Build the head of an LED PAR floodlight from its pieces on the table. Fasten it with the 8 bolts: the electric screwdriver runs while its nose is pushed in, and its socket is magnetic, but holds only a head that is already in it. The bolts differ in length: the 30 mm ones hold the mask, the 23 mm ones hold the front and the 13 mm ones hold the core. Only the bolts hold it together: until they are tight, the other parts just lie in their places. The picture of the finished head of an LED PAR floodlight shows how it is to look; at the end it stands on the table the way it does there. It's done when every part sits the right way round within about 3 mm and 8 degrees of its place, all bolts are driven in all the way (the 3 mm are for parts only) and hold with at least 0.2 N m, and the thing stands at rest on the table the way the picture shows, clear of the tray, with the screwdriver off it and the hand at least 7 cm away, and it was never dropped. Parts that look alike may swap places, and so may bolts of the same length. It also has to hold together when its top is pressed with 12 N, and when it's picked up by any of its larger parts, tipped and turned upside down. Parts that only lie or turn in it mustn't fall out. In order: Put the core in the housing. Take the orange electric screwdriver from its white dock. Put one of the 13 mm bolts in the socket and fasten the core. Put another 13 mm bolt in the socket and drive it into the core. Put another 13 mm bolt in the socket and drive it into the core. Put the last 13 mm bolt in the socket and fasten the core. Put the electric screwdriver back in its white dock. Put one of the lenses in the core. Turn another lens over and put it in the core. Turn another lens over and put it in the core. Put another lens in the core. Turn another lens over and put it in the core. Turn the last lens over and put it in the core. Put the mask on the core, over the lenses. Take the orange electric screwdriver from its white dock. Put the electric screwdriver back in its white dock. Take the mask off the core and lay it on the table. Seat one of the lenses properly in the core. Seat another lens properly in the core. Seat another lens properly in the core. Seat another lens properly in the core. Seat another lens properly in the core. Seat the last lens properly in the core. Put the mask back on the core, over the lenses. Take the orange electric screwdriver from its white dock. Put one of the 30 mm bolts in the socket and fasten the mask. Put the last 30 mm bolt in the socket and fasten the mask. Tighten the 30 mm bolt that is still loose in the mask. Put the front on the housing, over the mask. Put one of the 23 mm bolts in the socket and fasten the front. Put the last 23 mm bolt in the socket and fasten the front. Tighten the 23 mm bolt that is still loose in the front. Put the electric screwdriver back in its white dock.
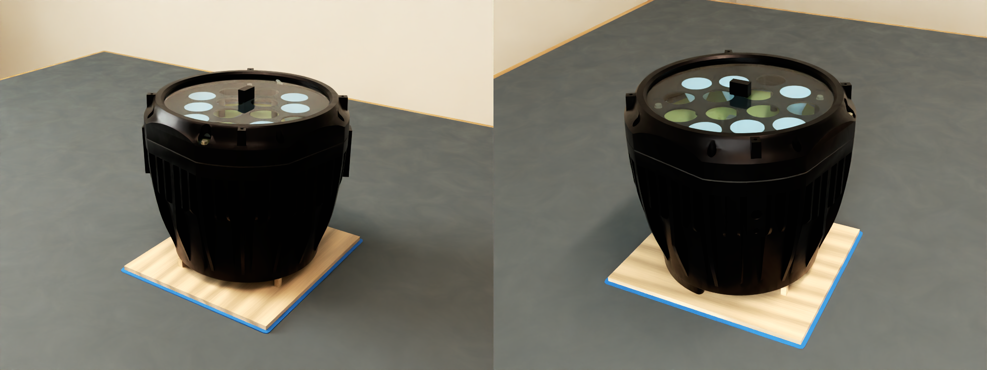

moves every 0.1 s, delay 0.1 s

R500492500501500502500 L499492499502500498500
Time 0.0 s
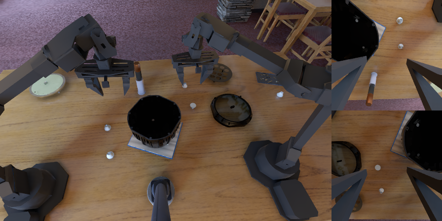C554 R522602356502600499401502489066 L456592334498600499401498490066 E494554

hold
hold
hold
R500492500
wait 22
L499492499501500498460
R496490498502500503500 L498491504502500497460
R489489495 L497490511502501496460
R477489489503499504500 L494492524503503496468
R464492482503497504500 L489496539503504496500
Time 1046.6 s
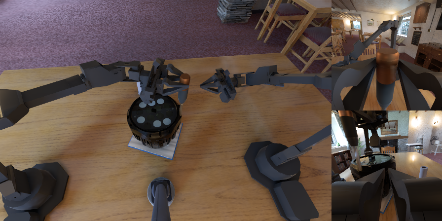C554 R532612357402511483483505598006 L514574336599499485485496401030 E494554

hold
hold
hold
hold
hold
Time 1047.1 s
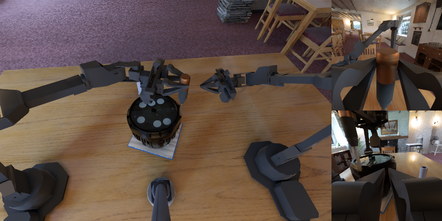C554 R532612357402511483483505598006 L514574336599499485485496401030 E494554

hold
hold
hold
hold
L501524501
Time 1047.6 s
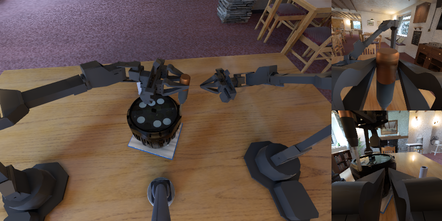C554 R532612357402511483483505598006 L514574336599499485485496401030 E494554

hold
hold
hold
L501524501500500505500
hold
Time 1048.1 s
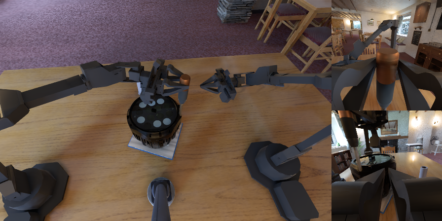C554 R532612357402511483483505598006 L514575336599499485485496401030 E494554

hold
hold
hold
L501523501
hold
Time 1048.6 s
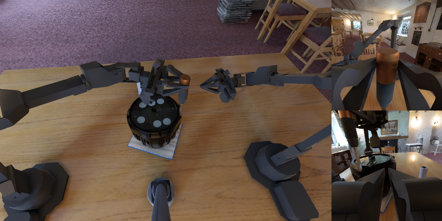C554 R532612357402511483483505598006 L514575336599499485485496401030 E494554

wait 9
L501522501
L500514500500501503500
L499505499500501502500
L497494498501501500500
L496484497501500498500
L495475496502500496500
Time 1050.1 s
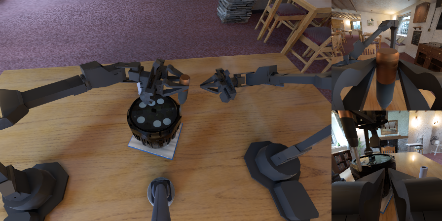C554 R532612357402511483483505598006 L513574336599499485485497401030 E494554

L493468495502500495500
L493463494
L492457494
L492452493
L491448493
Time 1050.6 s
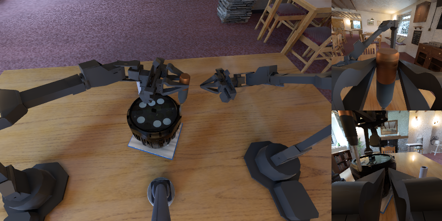C554 R532612357402511483483505598006 L513572336599500485485496401030 E494554

L491450492
L491454492
hold
hold
hold
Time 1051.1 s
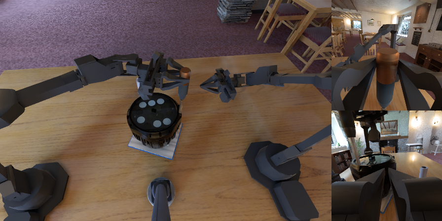C554 R532612357402511483483505598006 L513568336599499485485495401030 E494554

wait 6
L491464494
L488462496
L482461498
L472462502503499495500
L460464506
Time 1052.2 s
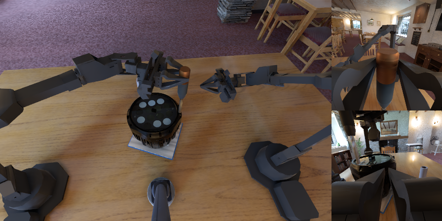C554 R532612357402511483483505598006 L512566336599499484484496401030 E494554

L450468509503497496500
L442471508503496496500
L433471505504496496500
L427472501504496495500
L424474498504496495500
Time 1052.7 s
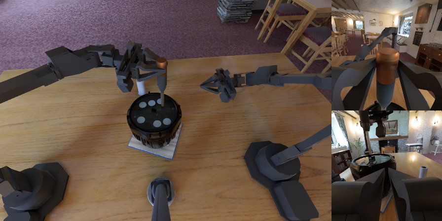C554 R532612357402511483483505598006 L494563340599500487487497401030 E494554

L427480496503496495500
L434486493503496495500
L444491491503497496500
L459495491
L472497492503498496500
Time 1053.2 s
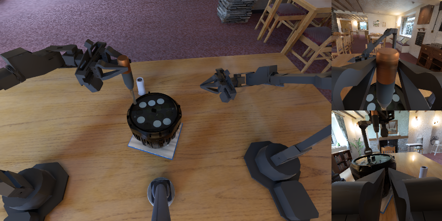C554 R532612357402511483483505598006 L469563341600498492492498400030 E494554

L483498494
L489496494
L493493495
L494490496
hold
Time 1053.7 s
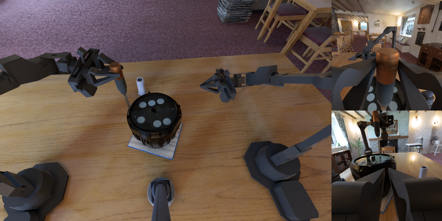C554 R532612357402511483483505598006 L465567340600498493493498400030 E494554

hold
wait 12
L495486497
L494488498
L493491499
L492493500
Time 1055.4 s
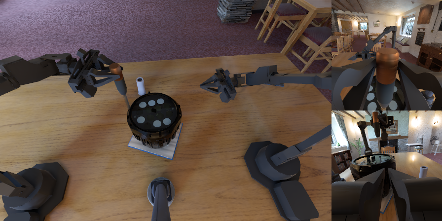C554 R532612357402511483483505598006 L464568340600498493493499400030 E494554

L493495500
L494497500
L498497499
L502496497
L503496498
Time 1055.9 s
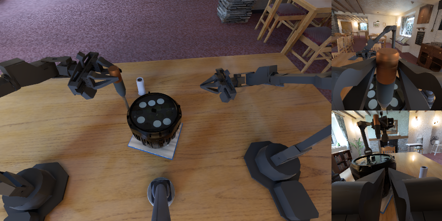C554 R532612357402511483483505598006 L463570340600497494494500400030 E494554

L503496497
L503497497
L503500496
L501504498
L499505499
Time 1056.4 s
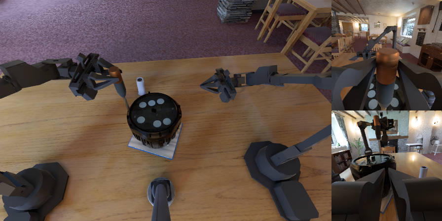C554 R532612357402511483483505598006 L463572340600497494494500400030 E494554

L497500501
L497498501
hold
hold
hold
hold
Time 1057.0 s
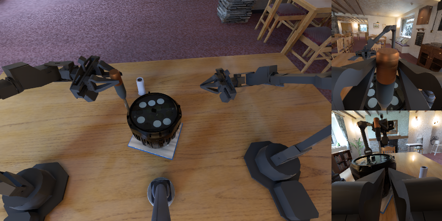C554 R532611357402511483483505598006 L463573340600496493493500400030 E494554

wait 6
L500500501501500500500
L501504501500500501500
L501509502500500503500
L502513502500500504500
L502517502500500505500
L502520502500500506500
L501521501500500506500
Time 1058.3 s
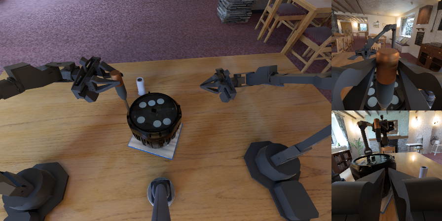C554 R532611357402511483483505598006 L463575340600497493493499400030 E494554

L501520501
hold
L501519500
L501518500500500505500
hold
hold
hold
L500517501
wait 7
L500514500500500504500
L500508500501500503500
L499501499502500501500
L499494498502500499500
L498488497503500498500
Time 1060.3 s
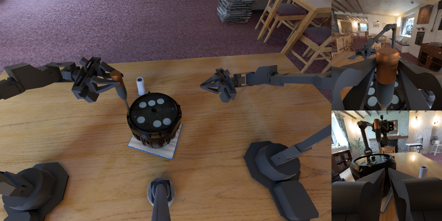C554 R532611357402511483483505598006 L463575340600497493493499400030 E494554

L498484496504500498500
L498480496504500498500
L499477496
L498472497
L497467497
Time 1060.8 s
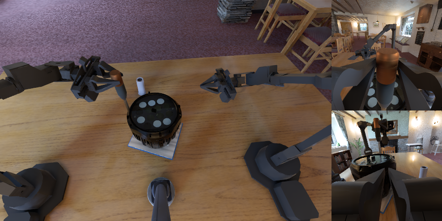C554 R532611357402511483483505598006 L463573340600498493493500400030 E494554

L496464496504500496500
L495468496
L496473496
L496476497
L496478497
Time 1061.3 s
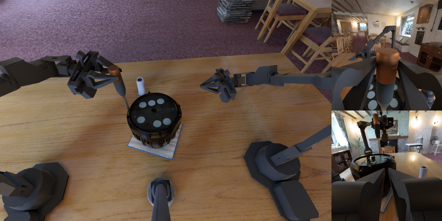C554 R532611357402511483483505598006 L463569340600498493493500400030 E494554

hold
hold
hold
hold
hold
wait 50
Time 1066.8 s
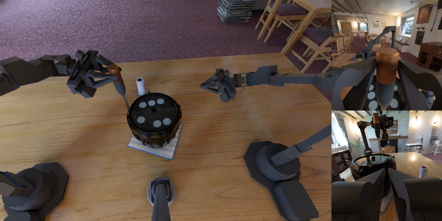C554 R532611357402511483483505598006 L463568340600497493493501400030 E494554

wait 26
R500493501502500501500
R501492500506499500500 L498482501502499497500
R503491499511497499500 L499482507501498498500
R506492496519493496500 L501479517501496498500
R509493494526490494500 L502476528501493497500
R514497493533486490500 L503474543501488497500
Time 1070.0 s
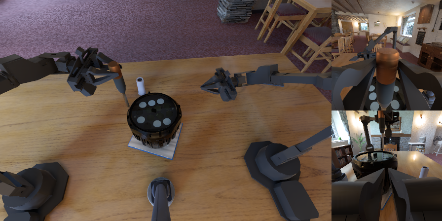C554 R533612356404516479478497598006 L464567342600498494494500400030 E494554

R518500494538484487500 L503472555501485496500
R523501497541482485500 L502473565501483496500
R526501500542481484500 L500475571501481495500
R530501505542481483500 L498482577502480495500
R534500510543481482500 L497491580502479495500
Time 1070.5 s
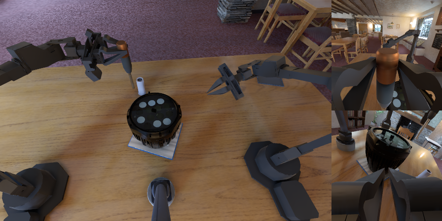C554 R541616353416546472452460578006 L466563364599497514514499401030 E494554

R540497516544480480500 L495503578502480496500
R547494522546479478500 L492513574501480497500
R550490526545479477500 L491519568501481498500
R551485528543480476500 L490522563501482499500
R550480530541481475500 L489522554501485499500
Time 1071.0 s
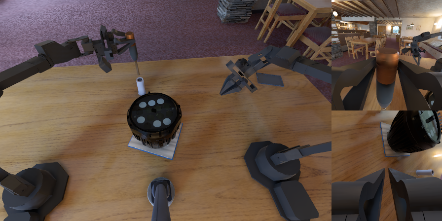C554 R557618358442580486421448531006 L465573393592497539539497408030 E494554

R551475531539482474500 L489521545501487499500
R553467532538483473500 L489519532500491499500
R554461532536484472500 L490517521500493499500
R552457530533486474500 L493509512
R547457526529489476500 L495502505
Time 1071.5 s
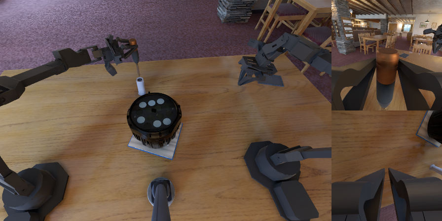C554 R579610369478595521403481485006 L462589408585501552552496415030 E494554

R537463520522492482500 L496497502
R526470514516495487500
R515477509511498493500
hold
hold
